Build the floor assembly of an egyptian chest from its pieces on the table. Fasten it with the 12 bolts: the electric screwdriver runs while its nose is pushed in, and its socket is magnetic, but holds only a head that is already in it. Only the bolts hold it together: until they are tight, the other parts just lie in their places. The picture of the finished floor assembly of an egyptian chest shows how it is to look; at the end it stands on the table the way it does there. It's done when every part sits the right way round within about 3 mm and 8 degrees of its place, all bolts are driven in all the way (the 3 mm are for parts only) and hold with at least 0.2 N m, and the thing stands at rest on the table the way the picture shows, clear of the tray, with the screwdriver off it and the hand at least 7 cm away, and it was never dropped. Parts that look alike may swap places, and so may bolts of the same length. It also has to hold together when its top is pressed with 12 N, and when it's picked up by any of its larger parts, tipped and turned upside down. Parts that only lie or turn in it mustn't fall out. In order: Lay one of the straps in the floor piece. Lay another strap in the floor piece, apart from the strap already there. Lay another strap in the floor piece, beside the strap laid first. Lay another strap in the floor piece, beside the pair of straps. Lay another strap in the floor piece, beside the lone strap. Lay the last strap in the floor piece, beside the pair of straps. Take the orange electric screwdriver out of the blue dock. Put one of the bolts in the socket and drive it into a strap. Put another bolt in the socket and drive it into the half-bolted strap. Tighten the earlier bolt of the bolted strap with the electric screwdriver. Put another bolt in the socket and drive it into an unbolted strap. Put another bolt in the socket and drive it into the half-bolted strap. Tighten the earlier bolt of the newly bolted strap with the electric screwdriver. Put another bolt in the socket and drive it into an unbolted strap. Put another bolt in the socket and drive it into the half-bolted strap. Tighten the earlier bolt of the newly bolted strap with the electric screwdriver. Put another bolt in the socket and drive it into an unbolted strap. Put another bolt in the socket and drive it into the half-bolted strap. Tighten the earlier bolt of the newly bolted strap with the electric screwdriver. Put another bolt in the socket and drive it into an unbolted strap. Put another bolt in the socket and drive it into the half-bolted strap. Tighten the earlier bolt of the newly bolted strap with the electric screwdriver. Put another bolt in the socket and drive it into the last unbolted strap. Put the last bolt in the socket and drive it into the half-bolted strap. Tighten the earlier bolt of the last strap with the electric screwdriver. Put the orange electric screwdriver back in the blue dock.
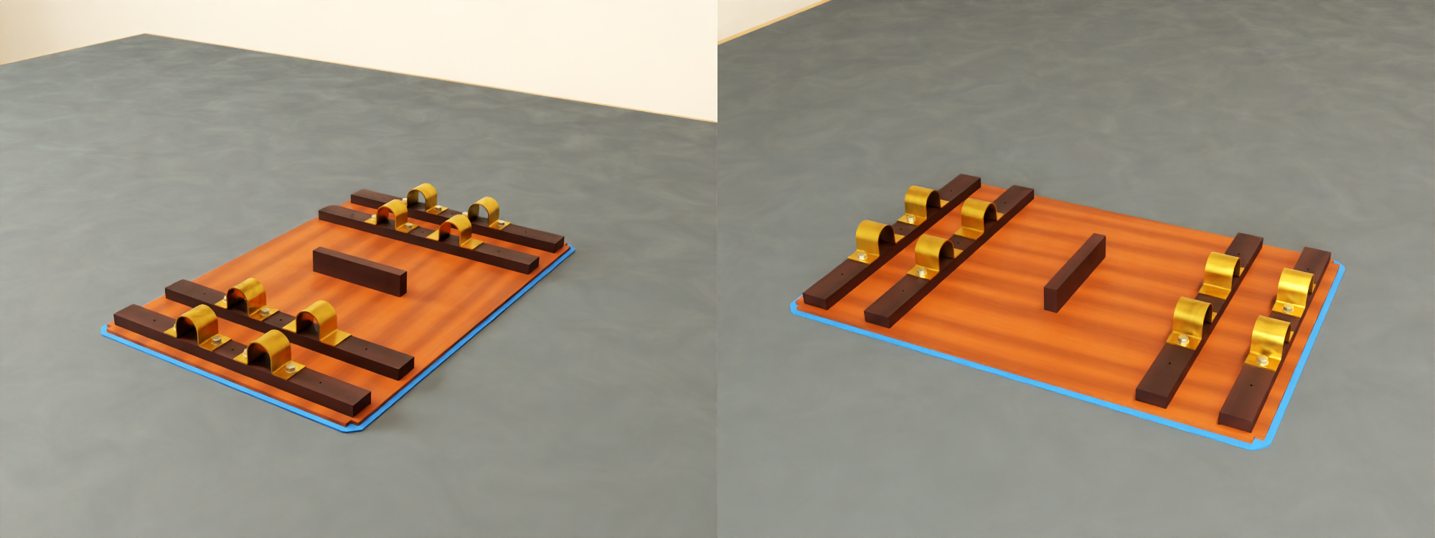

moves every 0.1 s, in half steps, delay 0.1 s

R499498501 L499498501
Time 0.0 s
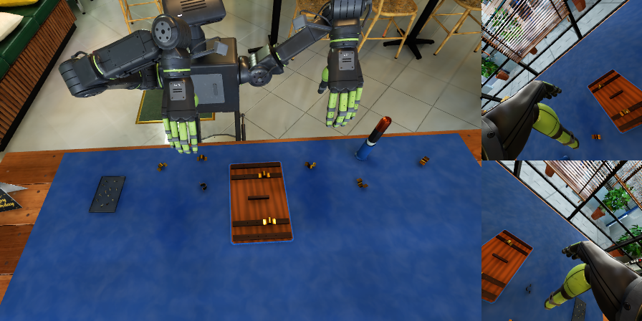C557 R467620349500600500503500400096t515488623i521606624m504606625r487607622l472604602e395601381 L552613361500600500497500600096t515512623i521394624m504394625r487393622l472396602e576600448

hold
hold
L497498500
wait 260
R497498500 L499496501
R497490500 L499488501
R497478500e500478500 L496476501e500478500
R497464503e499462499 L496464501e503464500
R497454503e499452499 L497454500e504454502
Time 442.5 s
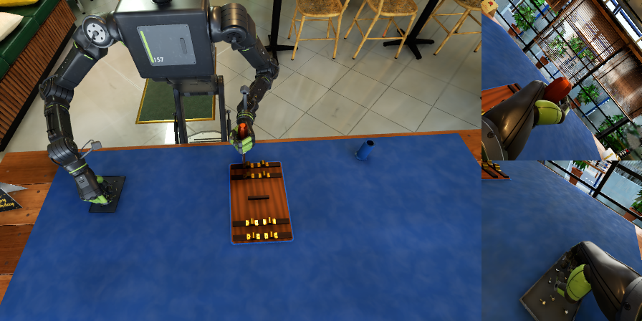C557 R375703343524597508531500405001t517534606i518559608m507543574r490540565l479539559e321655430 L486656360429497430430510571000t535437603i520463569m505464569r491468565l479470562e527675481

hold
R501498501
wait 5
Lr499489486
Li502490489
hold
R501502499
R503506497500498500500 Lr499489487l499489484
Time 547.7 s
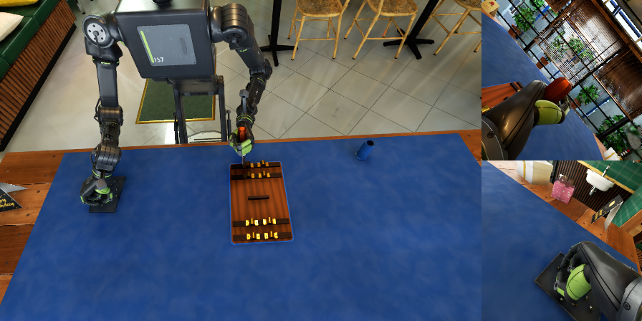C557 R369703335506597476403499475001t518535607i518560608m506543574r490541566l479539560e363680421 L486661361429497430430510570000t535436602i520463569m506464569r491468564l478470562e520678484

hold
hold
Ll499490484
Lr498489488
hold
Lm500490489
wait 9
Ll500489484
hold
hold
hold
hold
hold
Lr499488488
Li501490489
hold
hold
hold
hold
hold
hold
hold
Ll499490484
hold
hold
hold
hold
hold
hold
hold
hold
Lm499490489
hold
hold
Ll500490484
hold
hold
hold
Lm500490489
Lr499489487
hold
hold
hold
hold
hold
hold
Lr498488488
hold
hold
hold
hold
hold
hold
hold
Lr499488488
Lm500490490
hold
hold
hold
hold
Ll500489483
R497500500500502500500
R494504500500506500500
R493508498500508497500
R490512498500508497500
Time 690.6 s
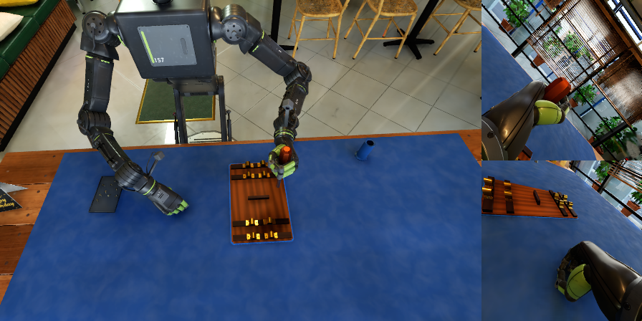C557 R440708337516597519577500436000t518538606i519552608m506544574r490541566l479539559e362664398 L514640327425496434434510575000t535436602i520463568m506464569r491468564l479470562e554659448

R497500503t500501500m500500497l500501498
Rr500500498 Lr499488489
hold
Rm500500499l500500499
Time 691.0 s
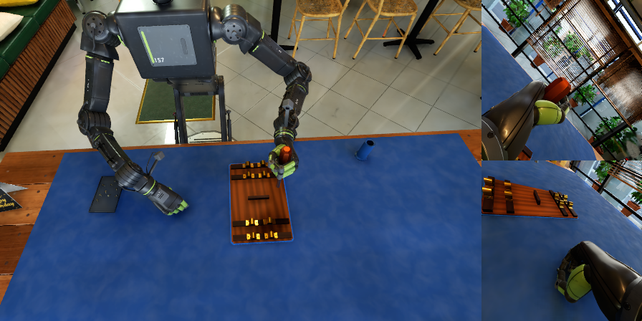C557 R440708337516597519577500436000t518538606i519551607m507544571r490541563l479540557e362664398 L514640328425496434434510575000t535436602i520463568m506464569r491468564l479470562e554659449

R499502501 Lm499490489
hold
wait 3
Re517516512
hold
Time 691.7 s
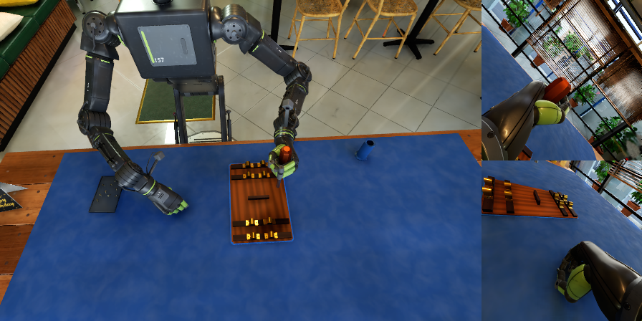C557 R440708337516597519577500436000t518538606i519551607m507544571r491541563l479540557e362664398 L514640328425496434434510575000t535436602i520463568m505464568r491468564l479470562e554659448

Lm500490490l499490484
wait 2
Lr499489488
hold
R498500504
hold
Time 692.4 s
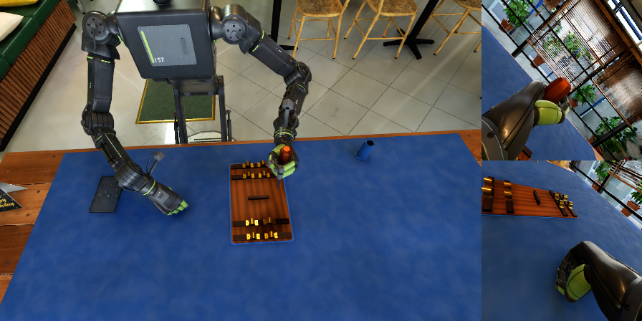C557 R440708337516597519577500436000t518538605i519551607m507544570r491541563l479540557e364666399 L514640328425496434434510575000t535436602i520463568m505464568r491468564l478470562e554659448

R497498503
R497496503
R499494501
Rt500501500
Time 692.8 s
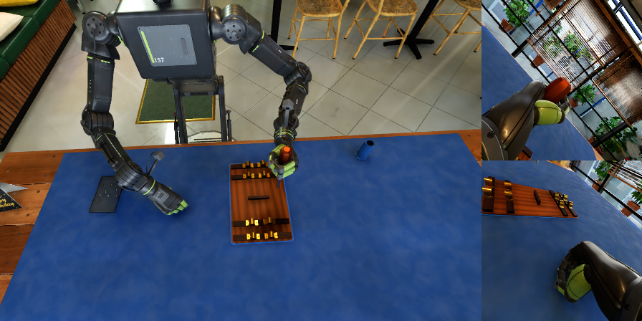C557 R440708337516597519577500436000t518538606i519551607m507544570r491541563l479540557e364666399 L514641327425496434434510575000t535436602i520463568m505464568r491468564l478470562e554659449

Lm500490490
hold
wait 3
Ll500489484
R497496503t500503499i501497499m500500499r499500499
